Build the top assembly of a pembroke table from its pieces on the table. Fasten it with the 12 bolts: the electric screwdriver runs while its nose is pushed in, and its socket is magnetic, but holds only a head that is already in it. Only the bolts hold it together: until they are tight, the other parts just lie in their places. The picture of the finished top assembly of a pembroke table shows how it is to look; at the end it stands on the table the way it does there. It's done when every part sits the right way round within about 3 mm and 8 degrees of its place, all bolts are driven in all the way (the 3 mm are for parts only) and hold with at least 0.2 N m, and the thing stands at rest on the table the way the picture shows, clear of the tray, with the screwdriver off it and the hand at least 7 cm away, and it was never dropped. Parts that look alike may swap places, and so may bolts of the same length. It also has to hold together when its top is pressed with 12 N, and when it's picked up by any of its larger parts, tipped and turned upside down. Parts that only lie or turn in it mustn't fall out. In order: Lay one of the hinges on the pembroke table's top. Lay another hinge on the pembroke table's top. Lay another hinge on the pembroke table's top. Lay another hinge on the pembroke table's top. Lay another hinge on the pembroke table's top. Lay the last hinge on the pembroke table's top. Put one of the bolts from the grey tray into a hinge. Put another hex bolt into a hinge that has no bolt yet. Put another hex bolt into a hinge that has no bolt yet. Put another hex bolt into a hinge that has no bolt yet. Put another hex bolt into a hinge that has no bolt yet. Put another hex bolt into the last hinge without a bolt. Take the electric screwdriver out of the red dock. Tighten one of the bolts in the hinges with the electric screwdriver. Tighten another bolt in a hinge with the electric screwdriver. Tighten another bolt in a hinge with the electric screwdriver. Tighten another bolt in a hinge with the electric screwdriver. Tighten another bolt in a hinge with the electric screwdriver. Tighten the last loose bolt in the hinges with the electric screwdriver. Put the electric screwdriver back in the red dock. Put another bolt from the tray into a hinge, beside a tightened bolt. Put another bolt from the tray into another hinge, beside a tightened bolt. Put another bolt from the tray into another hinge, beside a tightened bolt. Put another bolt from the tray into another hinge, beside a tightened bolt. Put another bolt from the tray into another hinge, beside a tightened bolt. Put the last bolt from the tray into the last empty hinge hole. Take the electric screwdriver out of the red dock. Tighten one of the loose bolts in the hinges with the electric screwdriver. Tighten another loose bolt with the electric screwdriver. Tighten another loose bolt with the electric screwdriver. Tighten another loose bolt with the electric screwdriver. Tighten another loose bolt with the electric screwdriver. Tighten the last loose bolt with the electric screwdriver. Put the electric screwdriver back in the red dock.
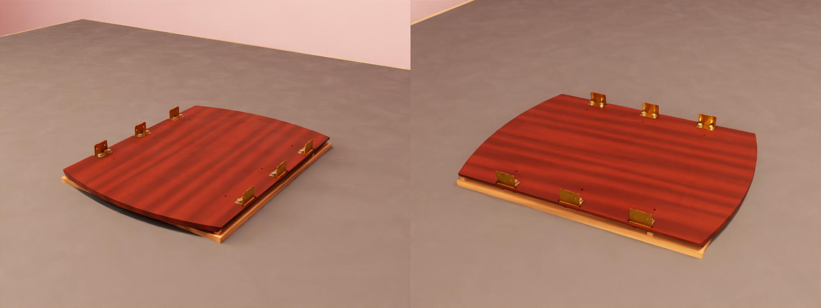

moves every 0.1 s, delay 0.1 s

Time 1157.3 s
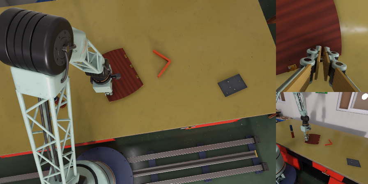C572 R456797346502600500502500400006e446600310

hold
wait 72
R499501500
R498503499
hold
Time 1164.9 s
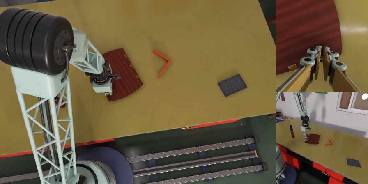C572 R456797346502600500502500400006e446600310

R499501500
hold
hold
hold
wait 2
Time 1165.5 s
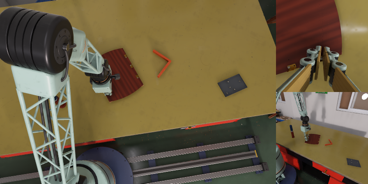C572 R455798345502600500502500400006e446600311

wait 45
R500501500500500499500
R500502500
hold
R500501500
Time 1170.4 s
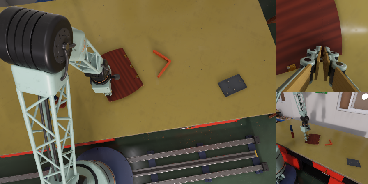C572 R455798345502600500502500400006e446601312

R500501500
hold
hold
hold
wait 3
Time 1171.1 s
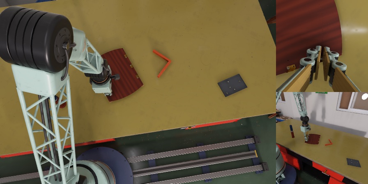C572 R455798345502600500502500400006e446601312

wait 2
R500501500
R500502500
R500503500
R500502500
R500502500
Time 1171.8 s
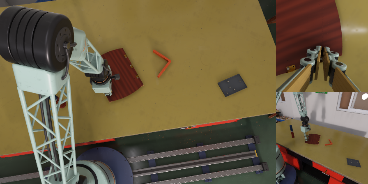C572 R455799345502600500502500400006e446601313

hold
hold
hold
hold
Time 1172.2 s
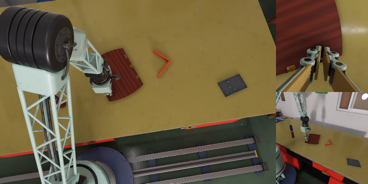C572 R455799345502600500502500400006e446601312

hold
hold
hold
hold
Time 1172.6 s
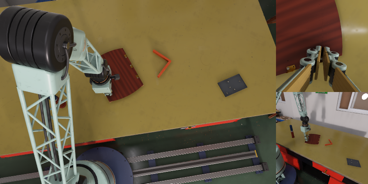C572 R455799345503600500502500400006e446601312

hold
hold
hold
hold
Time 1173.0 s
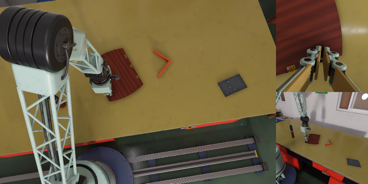C572 R455799345503600500502500400006e446601312

hold
hold
hold
hold
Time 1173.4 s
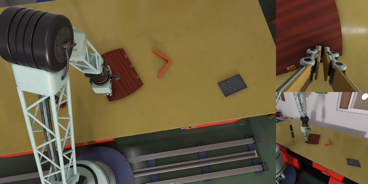C572 R455799345503600500502500400006e446601312

hold
hold
hold
hold
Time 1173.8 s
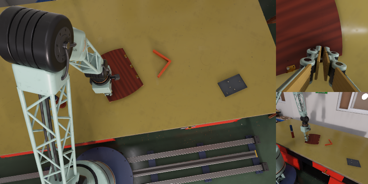C572 R455799345503600500502500400006e446601312

hold
hold
hold
hold
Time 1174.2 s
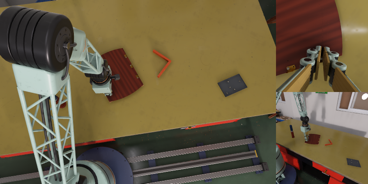C572 R455799345503600500502500400006e446601312

hold
hold
hold
hold
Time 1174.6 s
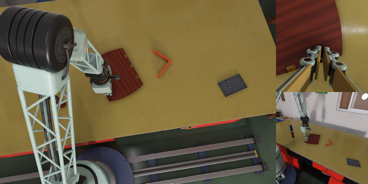C572 R455799345502600500502500400006e446601312

hold
hold
hold
hold
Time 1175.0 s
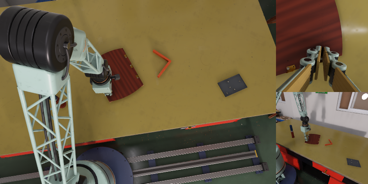C572 R455799345502600500502500400006e446601312

hold
hold
hold
hold
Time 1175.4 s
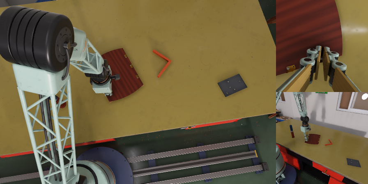C572 R455799345502600500502500400006e446601312

hold
hold
R500502500500500500500
R500502500500500500509
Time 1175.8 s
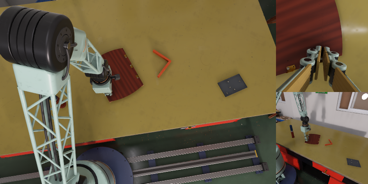C572 R455799345502600500502500400006e446601312

R500501500
hold
hold
hold
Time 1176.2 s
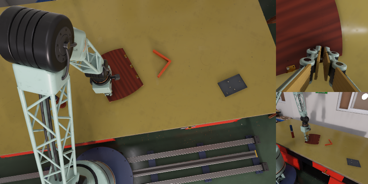C572 R455799345502600500502500400007e446601313

hold
R500500500500500500514
R500500500500500500504
hold
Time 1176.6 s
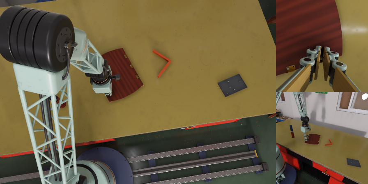C572 R455799345502600500502500400011e446601313

hold
hold
hold
hold
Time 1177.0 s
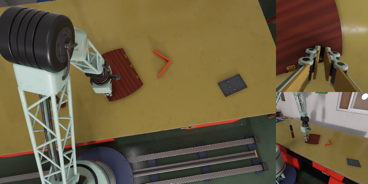C572 R455799345502600500502500400011e446601312

hold
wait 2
R500500500
R500499500
R500497500
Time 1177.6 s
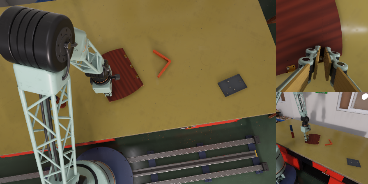C572 R455799345502600500502500400011e446601312

R500495500
R500495500
hold
hold
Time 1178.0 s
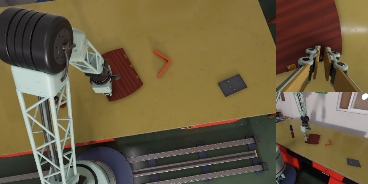C572 R455797345502600500502500400011e446600311

hold
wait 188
R502498500
R504495500
R507491501500500499500
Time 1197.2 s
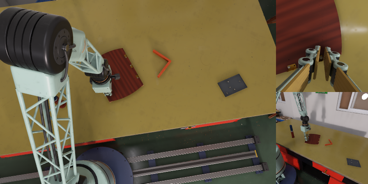C572 R456797345502600500502500400011e446600310

R511489501
R520492501498502497500
R530496500497504494500
R540500500495505492500
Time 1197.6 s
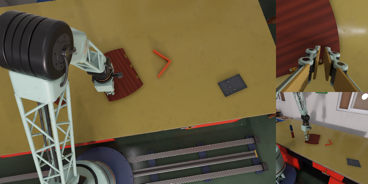C572 R461793346503600500501500400011e447598307

R547499500495506490500
R551500501494506488500
R551500501494507487500
R551501501494507487500
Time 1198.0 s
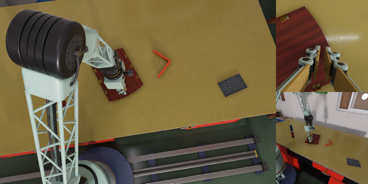C572 R479793345514599492493493401011e453600309

R552500501494506486500
R552500501494506486500
R553500501494506486500
R553500500494506486500
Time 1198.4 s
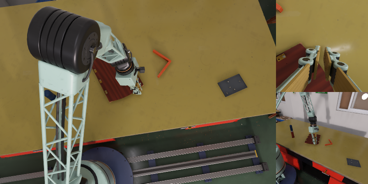C572 R500793346526595482482487403011e460606315

R552501501494506486500
R551501501494506486500
R552501502494506486500
R552500502494506486500
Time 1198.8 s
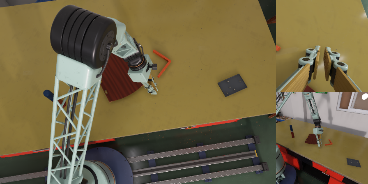C572 R525794346539587470469482407011e471616323

R552500501494506486500
R552501501494506486500
R552502501494506486500
R552503501494505487500
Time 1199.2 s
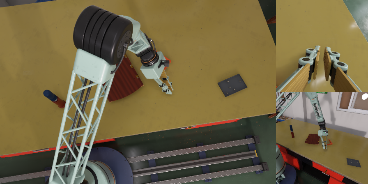C572 R544793346547579460458480411011e478624328

R552504502494505487500
R552503501494505486500
R551503500494505486500
R552501500494505486500
